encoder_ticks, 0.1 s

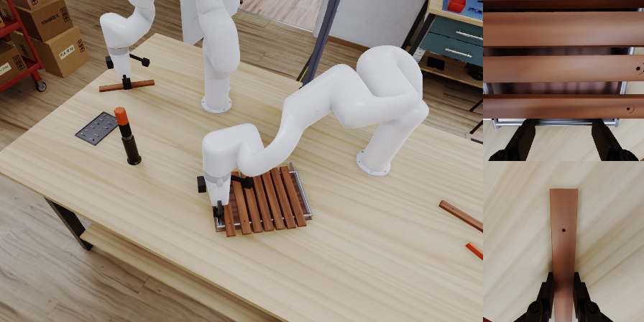R joints -43 11 -32 145 13 26 141, 152 -710 26, 0 0 -100, 73 69 0, 26. L joints 32 41 15 91 -12 50 -4, 503 -94 49, 0 1 -100, 82 58 0, 76. Camera 958 134 887, -59 -21 -78, -42 90 8
1559,2171,1689,3701,2195,2345,3650,26,2412,2512,2215,3078,1906,2622,2008,76

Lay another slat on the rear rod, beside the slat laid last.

1560,2171,1689,3701,2195,2345,3651,0,2407,2497,2216,3103,1908,2611,2009,76
